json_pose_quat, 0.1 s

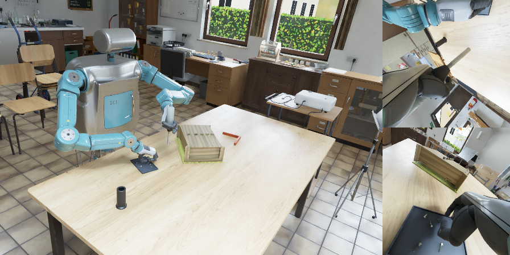R 388 -11 19, -15 20 -97, 59 80 7, 4, tips 17 33 107, 18 61 108, 6 44 74. L 550 25 262, 95 6 -29, 3 95 31, 0, tips 37 -65 102, 19 -34 73, 6 -34 71. Base. Camera 1308 -997 841, -51 76 -40, 80 59 10
{"right": {"position": [0.388, -0.011, 0.019], "rotation": [0.105, -0.305, -0.944, -0.072], "gripper": 0.004, "thumb": [0.017, 0.033, 0.107], "index": [0.018, 0.061, 0.108], "middle": [0.006, 0.044, 0.074]}, "left": {"position": [0.550, 0.025, 0.262], "rotation": [0.583, 0.105, 0.797, 0.115], "gripper": 0.000, "thumb": [0.037, -0.065, 0.102], "index": [0.019, -0.034, 0.073], "middle": [0.006, -0.034, 0.071]}, "base": [0.000, 0.000, 0.000]}

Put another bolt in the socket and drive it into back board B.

{"right": {"position": [0.383, -0.008, 0.015], "rotation": [0.105, -0.305, -0.944, -0.073], "index": [0.018, 0.060, 0.108]}, "left": {"position": [0.549, 0.025, 0.263], "rotation": [0.580, 0.105, 0.799, 0.114], "thumb": [0.034, -0.070, 0.099], "index": [0.021, -0.043, 0.055], "middle": [0.007, -0.042, 0.053]}}
